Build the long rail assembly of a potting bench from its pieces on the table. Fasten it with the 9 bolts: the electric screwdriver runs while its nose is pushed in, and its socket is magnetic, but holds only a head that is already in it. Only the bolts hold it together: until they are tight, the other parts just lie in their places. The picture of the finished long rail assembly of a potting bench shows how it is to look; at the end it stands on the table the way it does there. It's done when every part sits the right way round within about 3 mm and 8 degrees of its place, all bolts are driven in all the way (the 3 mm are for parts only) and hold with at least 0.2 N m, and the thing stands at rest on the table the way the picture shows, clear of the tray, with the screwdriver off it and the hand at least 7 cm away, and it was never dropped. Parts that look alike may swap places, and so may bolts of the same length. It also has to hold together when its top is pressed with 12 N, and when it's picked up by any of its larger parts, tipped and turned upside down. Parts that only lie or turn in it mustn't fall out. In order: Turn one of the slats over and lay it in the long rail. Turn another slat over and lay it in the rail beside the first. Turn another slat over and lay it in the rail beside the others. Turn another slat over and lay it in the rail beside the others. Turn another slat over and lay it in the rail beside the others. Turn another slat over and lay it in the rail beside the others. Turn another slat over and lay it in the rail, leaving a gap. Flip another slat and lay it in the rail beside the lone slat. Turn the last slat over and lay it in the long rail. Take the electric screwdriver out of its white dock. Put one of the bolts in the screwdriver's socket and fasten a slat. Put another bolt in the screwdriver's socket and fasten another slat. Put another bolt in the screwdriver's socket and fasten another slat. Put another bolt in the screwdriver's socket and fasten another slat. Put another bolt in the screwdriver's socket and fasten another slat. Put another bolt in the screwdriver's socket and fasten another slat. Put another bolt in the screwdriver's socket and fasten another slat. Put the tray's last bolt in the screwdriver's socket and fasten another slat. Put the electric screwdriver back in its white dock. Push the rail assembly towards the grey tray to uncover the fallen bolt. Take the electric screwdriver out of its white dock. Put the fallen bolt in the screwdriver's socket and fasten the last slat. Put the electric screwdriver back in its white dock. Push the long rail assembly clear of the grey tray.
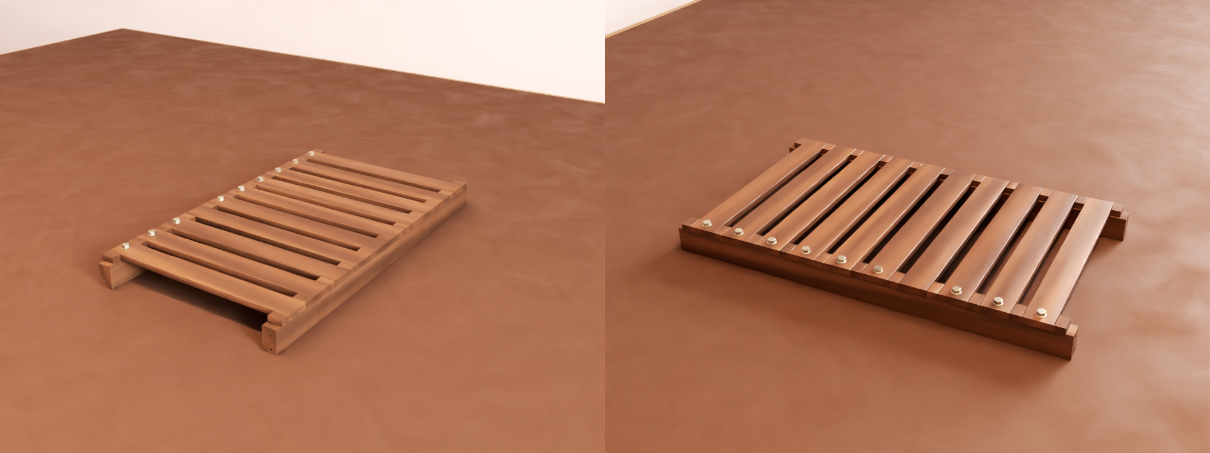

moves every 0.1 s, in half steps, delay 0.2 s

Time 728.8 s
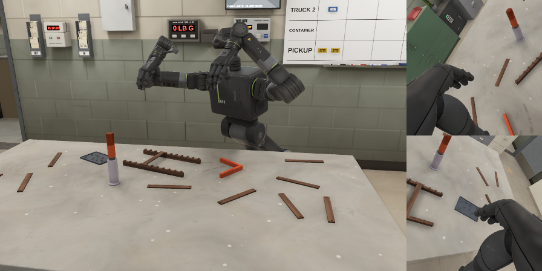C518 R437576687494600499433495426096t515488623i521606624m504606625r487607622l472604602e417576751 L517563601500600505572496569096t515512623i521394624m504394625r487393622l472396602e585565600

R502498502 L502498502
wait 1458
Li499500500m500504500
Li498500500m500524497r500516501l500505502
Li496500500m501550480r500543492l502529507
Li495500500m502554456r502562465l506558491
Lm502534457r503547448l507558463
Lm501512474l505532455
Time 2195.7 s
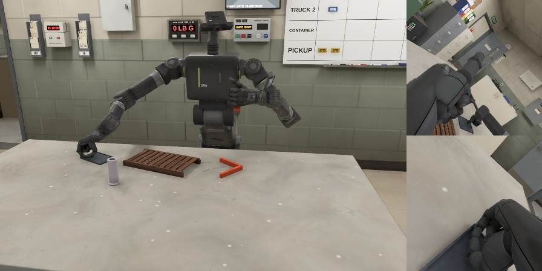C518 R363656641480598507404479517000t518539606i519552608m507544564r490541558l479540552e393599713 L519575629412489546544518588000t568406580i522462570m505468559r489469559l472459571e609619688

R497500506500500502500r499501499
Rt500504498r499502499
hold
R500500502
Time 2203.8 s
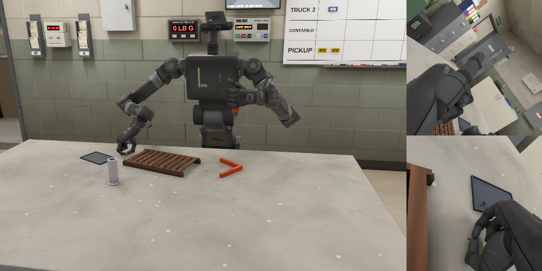C518 R407654653489599497415490449002t518534606i519558608m507544564r490543557l478541552e391609733 L516574625411486543541513590000t568406580i522462570m505468559r489469559l472459571e607618684

R504494519500466500500m499500505r500500504 L485494472510494499500
R504492521500464500500m499501504r500501503l501499504 L485494472510494499500
R505494523500462500500r500500502 L483496472510494499500
R505494523500462500500r500500502l500500502 L483496472510496499500
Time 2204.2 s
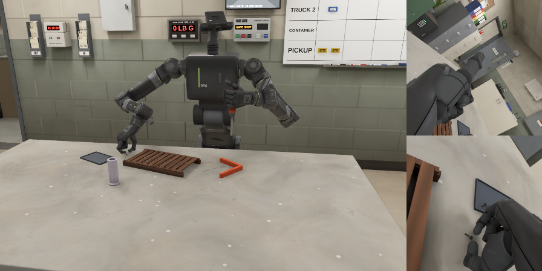C518 R407653656490599496424489436003t518533606i518561608m506543572r490541563l479540557e387605738 L512574619410483539539507592000t568406580i522462570m505468559r489469559l472459571e605616681

R506492521500462500500l500500501 L483496472510496499500
R504492521498462498500r500499501 L483496472510494499500
R504494521498462498500i500499500 L485496472510494501500e492486481
R505494523500462500500 L485496472510494501500
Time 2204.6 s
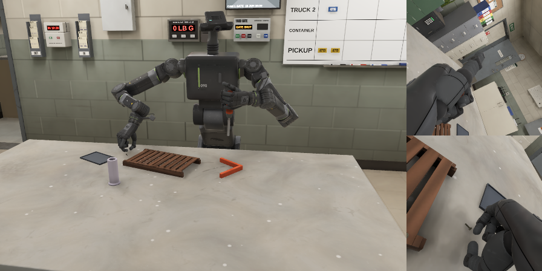C518 R406652661491599493445489417004t518533606i518561608m506543574r490541565l479539559e382597746 L509573613409480535536500593000t568406580i522462570m505468559r489469559l472459571e602614677

R505494523500462500500 L485496472510494499500
R506492521500462500500 L485496470510496499500
R506492519500462500500 L483496470510496499500
R506494519500462500500 L483496470510494499500
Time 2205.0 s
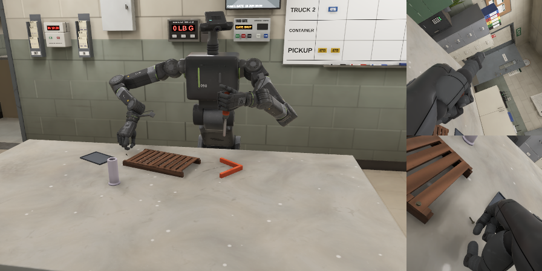C518 R405652665494599491469489405004t518533606i518560608m506543574r490540566l479539559e378585753 L505573606407477530532493594000t568406580i522462570m505468559r489469559l472459571e600612673

R506496521500462498500 L483496472510494499500
R505494523500462498500 L485494474510494499500
R505494523500462500500 L485494474510494499500
R506494521500462500500 L487494472510496501500
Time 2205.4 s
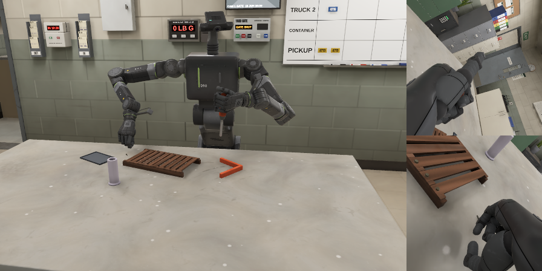C518 R405651669497599490496489401004t518533606i518560608m506543574r490540566l479539559e376575756 L501572600407474525529486595000t568406580i522462570m505468559r489469559l472459571e596609669

R506494521500462500500 L485494470510496501500
R504492521500462500500t500501500 L483494470510494499500
R504492521500462500500 L483494472510494499500
R506492521500462500500 L485494472512494499500
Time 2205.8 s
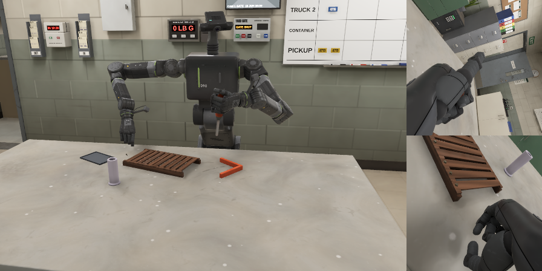C518 R404650672500599489524489403004t518533606i518560608m506543574r490540566l479539559e375568758 L497571593406472521527479594000t568406580i522462570m505468559r489469559l472459571e592607666

R508494521500462500500 L485494472512496499500
R508494521500462500500 L487494472510496499500
R508494521500460500500 L485494472510494501500
R508492521500460500500 L485494472510494499500
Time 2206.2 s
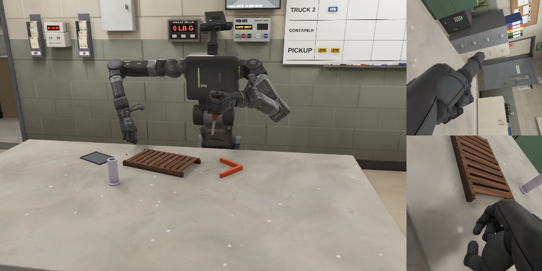C518 R403649675502599489548489413003t518534606i518560608m506543574r490540566l479539559e375565759 L493570587406470515523472593000t568406580i522462570m505468559r489469559l472459571e588603662

R508492519500462500500 L485494472510494499500
R508492519500462500500 L487492472510494499500
R510494521500460498500 L485494472512494501500e480476486
R508494521500460498500 L485494474512496501500
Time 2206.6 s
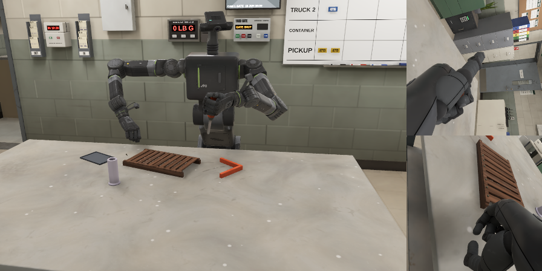C518 R403648677505599490570489430003t518534606i518560608m506543574r490540566l479539559e375565759 L490570580405469509520465591000t568406580i522462570m505468559r489469559l472459571e583600659

R508494521500462500500 L485494472510496499500
R506494521500462500500 L485494472510496499500
R506494521500462500500 L483494472510494499500
R506494521500462500500 L483494474512494499500
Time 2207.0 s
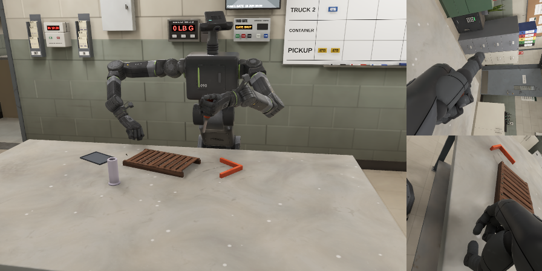C518 R404647680508599492587489452003t518534606i518560608m506543574r490540566l479539559e375567758 L486569574405468504518458589000t568406580i522462570m505468559r489469559l472459571e578595656

R506494521500462502500 L485492474510494499500
R506494521500462502500 L489494477508496501500
R506492521500462500500 L490494481508496501500
R506492521502464500500 L490496485508496499500
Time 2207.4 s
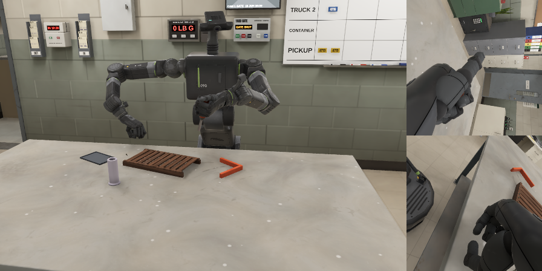C518 R405646682510599494597489478003t518534606i518560608m506543574r490540566l479539559e375571757 L482568568405467498515452586000t568406580i522462570m505468559r489469559l472459571e572591653

R506494519502466500500 L493494489
R506496515500472500500 L495494491504498500500
R505496511500480500500 L497496494504498500500
hold
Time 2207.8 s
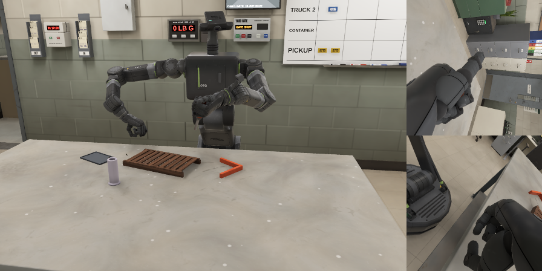C518 R407646684511599497599489504003t518534606i518560608m506543574r490540566l479539559e376575754 L479568564406467495513448584000t568406580i522462570m505468559r489469559l472459571e568587652

hold
R502498502500500500500
hold
hold
hold
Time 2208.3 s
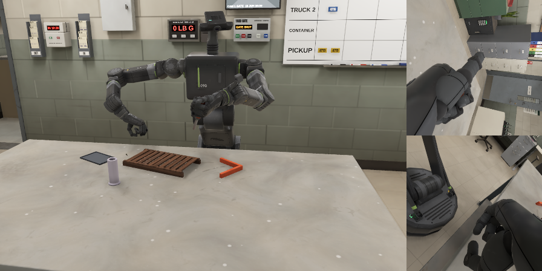C518 R407645685512599498598489514003t518534606i518560608m506543574r490540566l479539559e376576754 L479568562406467493513447584000t568406580i522462570m505468559r489469559l472459571e566586652

hold
B500496505
B499488516
B498477530
B498467543
B498457555
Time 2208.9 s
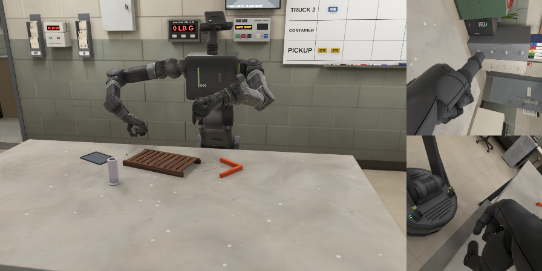C518 R407645683512599498598489515003t518534606i518560608m506543574r490540566l479539559e374576751 L481568562406467491511447584000t568406580i522462570m505468559r489469559l472459571e566586653

B499451563
B499446570
B499443574
B499442575
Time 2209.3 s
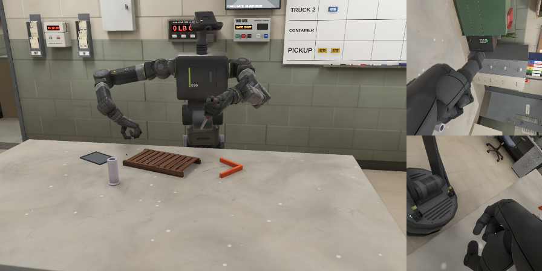C518 R401645671512599500595489530003t518534606i518560608m506543574r490540566l479539559e358576733 L492567563408467477498447585000t568406580i522462570m505468559r489469559l472459571e563586666

B499444572
B499449566
B499455559
L506496503502502500500 B498463548
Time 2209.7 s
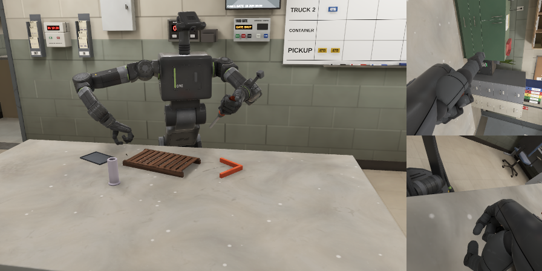C518 R396646650512599503584488552003t518534606i518560608m506543574r490540566l479539559e338576696 L511568567417467456477447582000t568406580i522462570m505468559r489469559l472459571e554586686

B498473536
B499484522
hold
hold
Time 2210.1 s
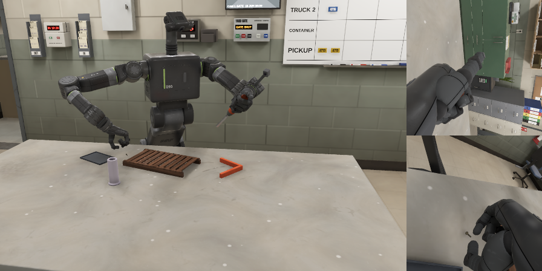C518 R395646638511599505577488562003t518534606i518560608m506543574r490540566l479539559e333577681 L520568570422467446468446578000t568406580i522462570m505468559r489469559l472459571e549586692

hold
hold
hold
hold
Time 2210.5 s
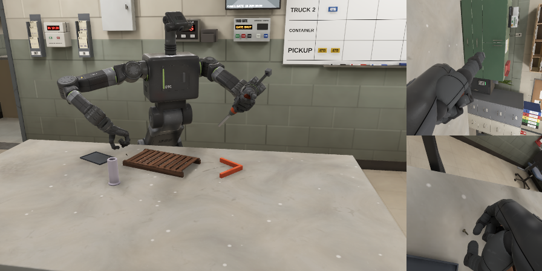C518 R396645637511599505576489564003t518534606i518560608m506543574r490540566l479539559e333576679 L522568571423467445467446578000t568406580i522462570m505468559r489469559l472459571e549586693

hold
hold
hold
hold
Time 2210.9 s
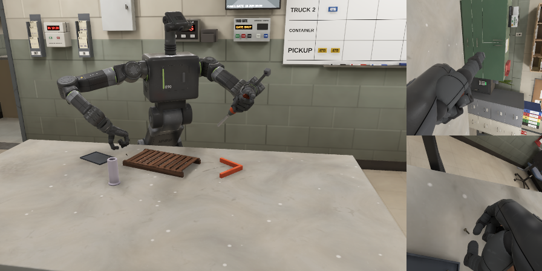C518 R396646637511599505576488563003t518534606i518560608m506543574r490540566l479539559e333576679 L521567571423467445467446578000t568406580i522462570m505468559r489469559l472459571e548586693

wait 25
R507506507500498500500
R514516514500496500500
R523530523500494500500
R529540526500494500500
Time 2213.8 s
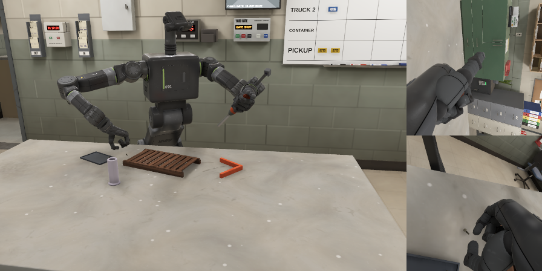C518 R396646638511599505576489564003t518534606i518560608m506543574r490540566l479539559e333577679 L521567571423467445467446578000t568406580i522462570m505468559r489469559l472459571e548586693

R524538521
R513528512498498500500
R504514504
R500504502
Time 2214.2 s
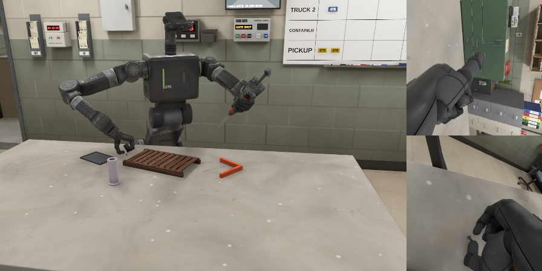C518 R401654642511599506574488567003t518534606i518560608m506543574r490540566l479539559e335583678 L522568571423467445467446578000t568406580i522462570m505468559r489469559l472459571e548586693

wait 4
R502498502
hold
R502500502
hold
R500500502
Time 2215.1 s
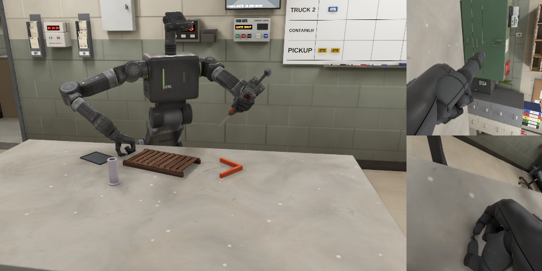C518 R402656642511599505573489567003t518534606i518560608m506543574r490540566l479539559e335584678 L521568571423467445467446578000t568406580i522462570m505468559r489469559l472459571e548586693

R500500502i500498500
Rt500504501i500495500
hold
Ri501495500
Rt500502500i501495500
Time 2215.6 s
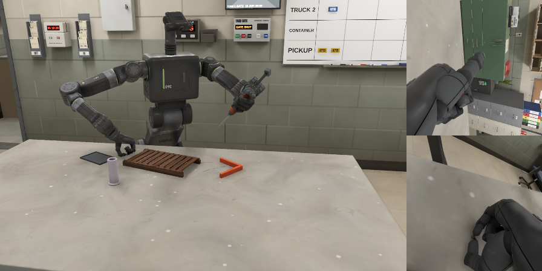C518 R402656642511599505573489567000t518536606i518558608m506543574r490540566l479539559e335584678 L522567571423467445467446578000t568406580i522462570m505468559r489469559l472459571e548586693

Ri500499500
Rt500498499i500499499
Rt500500498i500498498m500500498r500500498l500500499
Rm500500497r500500497l500500497
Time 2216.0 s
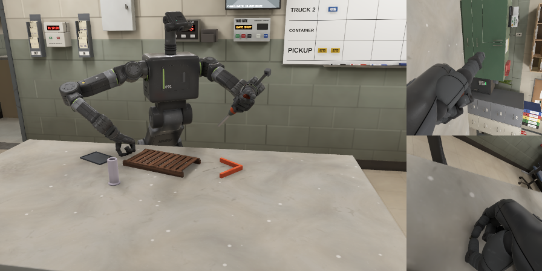C518 R402656642511599505573489567000t518538606i519554608m506544574r490540566l479539559e335584678 L521568571423467445467446578000t568406580i522462570m505468559r489469559l472459571e548586693

Rt500502499i500496499r500500497l501500497
Rt500503499m500500497r500500497
R502496502m500500497r500500497l501501498e503520506
Rt501504499i501497499m500500497l500500498
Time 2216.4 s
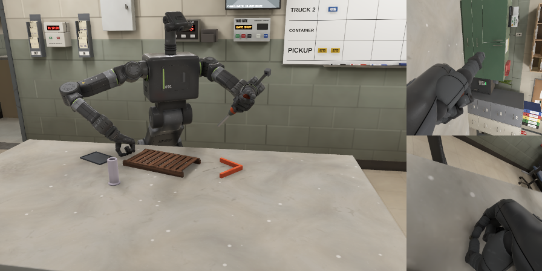C518 R402657642511599505573489567000t517538605i519552607m506544571r490540563l479539557e336584678 L521568571423467445467446578000t568406580i522462570m505468559r489469559l472459571e548586693

Rm500500497r500500497l500500498
R500498502500500502500m500500497r500501498l500500498
Ri500496498m500500497r500501498l500501498
Rm500500497r500501498l500501498
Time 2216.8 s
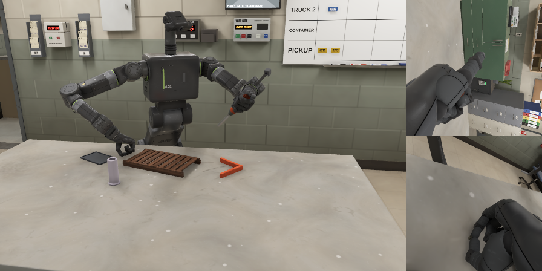C518 R402656642511599505573489567000t517539605i520552607m506544567r490540560l479539554e336586679 L521567571423467445467446578000t568406580i522462570m505468559r489469559l472459571e548586693

Rm500501498
Rm500501498r500501498l500501499
R502496502l500501499
R502492502r500501499
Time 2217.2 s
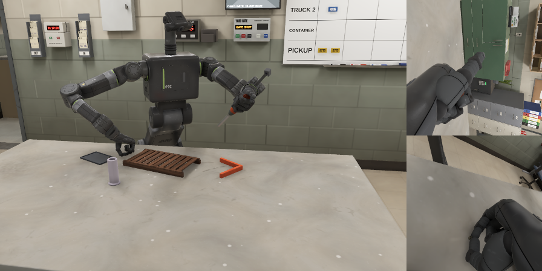C518 R402656642510599505573489567000t517539605i519552607m506544564r490541557l479541552e336586679 L522568571423467445467446578000t568406580i522462570m505468559r489469559l472459571e548586693

R502490502r499501499
R502484504
R502480502502500500500t501504499r500501499
R510482497506504501500
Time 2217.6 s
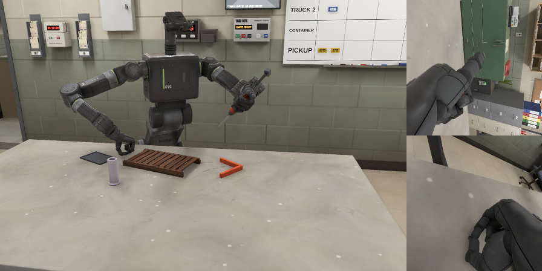C518 R402655642510599505573489567000t518539605i519551607m506545563r490542556l478542551e336586678 L521568571423467445467446578000t568406580i522462570m505468559r489469559l472459571e548586693

R523488493512510503500t500504499
R538488486521516507500t500504498
R546486483527522507500
R552484482529524507500
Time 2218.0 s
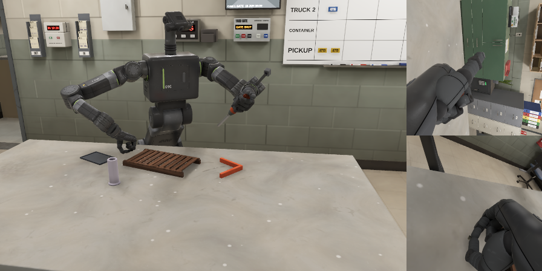C518 R405653641509599511577486563000t518539606i519552608m506545563r490543556l478542551e337588677 L521567571423467445467446578000t568406580i522462570m505468559r489469559l472459571e548586693

R550482484529524507500
R552482484529524507500
R550484482529524507500
R551484480529524507500
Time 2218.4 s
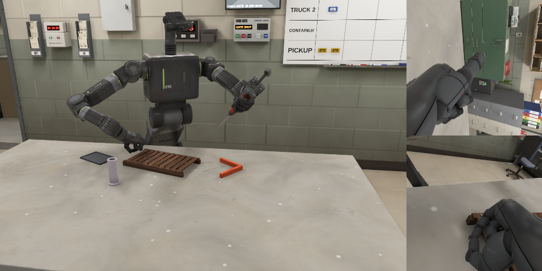C518 R414650639507595531587479545000t518539606i519552608m506545563r490543556l478542551e346597671 L521568571423467445467446578000t568406580i522462570m505468559r489469559l472459571e548586693

R550484482529524507500
R552486482529524507500
R552486484529524507500
R550486484527524507500
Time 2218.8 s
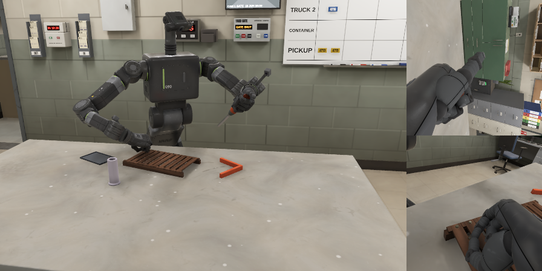C518 R424648636509586550594476524000t518539606i519552608m506545563r490543556l478542551e355603665 L522568571423467445467446578000t568406580i522462570m505468559r489469559l472459571e548586693

R548486484527524507500
R548486484529524507500
R548486484529524507500
R548486484529524507500
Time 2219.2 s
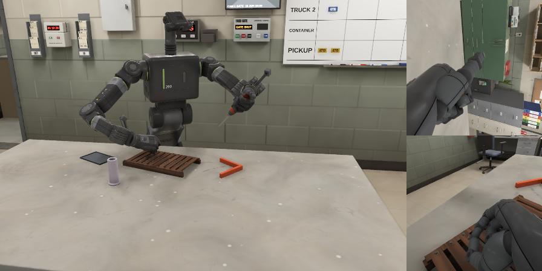C518 R434645634515575565598479502000t518539606i519552608m506545563r490543556l478542551e364607661 L522568571423467445467446578000t568406580i522462570m505468559r489469559l472459571e548586693

R548486484529524507500
R548486486529524507500
R548486486529524507500
R548486486529524507500e525502489
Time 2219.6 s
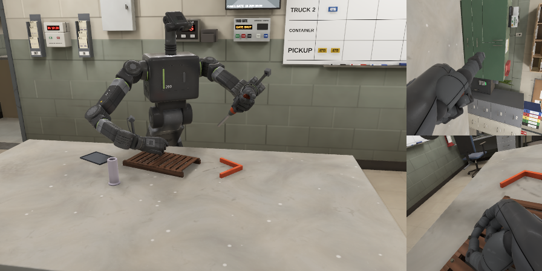C518 R444642632523560577597486482000t518539606i519552608m506545563r490543556l478542551e371609658 L522568571423467445467446578000t568406580i522462570m505468559r489469559l472459571e548586693

R548486486529524507500
R548486486529524507500
R550486486529524507500
R548488486529524507500
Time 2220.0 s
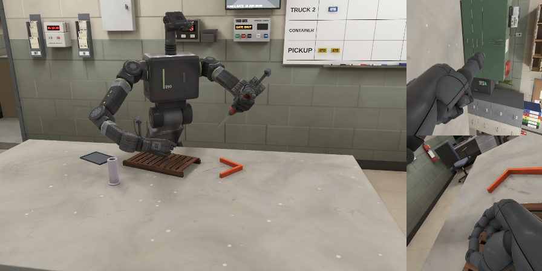C518 R454639630534544583593498463000t518539606i519552608m506545563r490543556l478542551e376610656 L522567571423467445467446578000t568406580i522462570m505468559r489469559l472459571e548586693

R550486488529524507500
R548486487529524507500
R548484487529524507500
R548486487529524507500
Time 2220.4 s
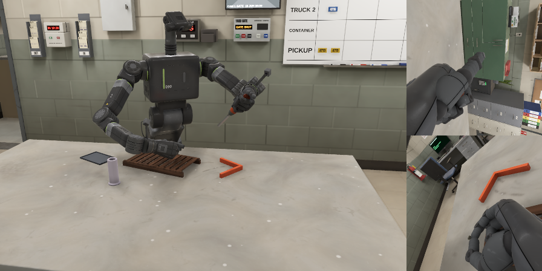C518 R465635628546527584585512449000t518539606i519552608m506545563r490543556l478542551e381612656 L522568571423467445467446578000t568406580i522462570m505468559r489469559l472459571e548586693

R550488488531524508500
R550488488531524510500
R550486488529524509500
R550484490529524507500
